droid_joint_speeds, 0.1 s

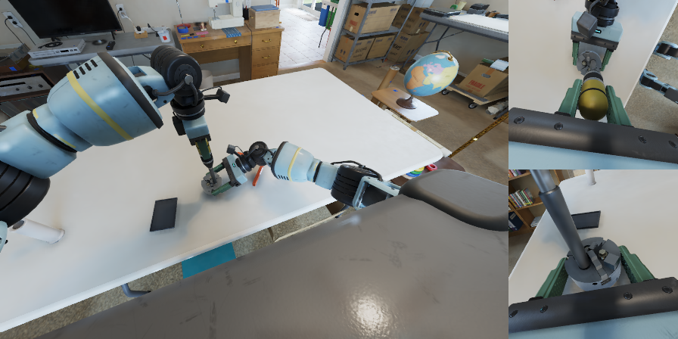R joints 70 22 -64 64 -58 54 -88, 538 5 44, -5 93 -38, 100 5 0, 75. L joints 110 7 -81 76 -95 98 -19, 530 -7 227, 0 -1 -100, -100 -4 1, 35. Torso joints 435. Base. Head -20 53. Camera 168 -25 577, 56 -21 -80, -34 -94 0

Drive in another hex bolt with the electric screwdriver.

[0.00, 0.00, 0.00, -0.01, 0.00, 0.00, 0.00, 0.41, -0.02, 0.01, -0.01, 0.02, -0.01, -0.02, 0.01, 0.99, 0.000, 0.000, 0.000, 0.00, 0.00, 0.00]
